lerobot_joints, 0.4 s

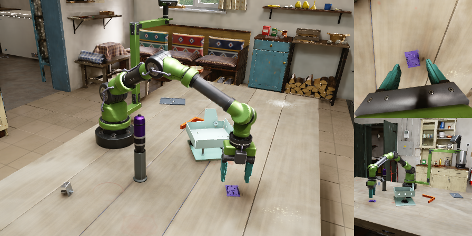R joints 21 54 17 63 -37 78 43, 544 -114 816, 0 -1 -100, 93 37 0, 66. Camera 668 -895 1361, -36 84 -41, 91 41 4
{"j1.pos": 20.6, "j2.pos": 53.7, "j3.pos": 17.0, "j4.pos": 62.7, "j5.pos": -37.1, "j6.pos": 77.7, "j7.pos": 42.8, "grip.pos": 70}

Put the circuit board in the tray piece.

{"j1.pos": 20.7, "j2.pos": 56.7, "j3.pos": 16.6, "j4.pos": 62.9, "j5.pos": -36.4, "j6.pos": 73.8, "j7.pos": 43.8, "grip.pos": 63}
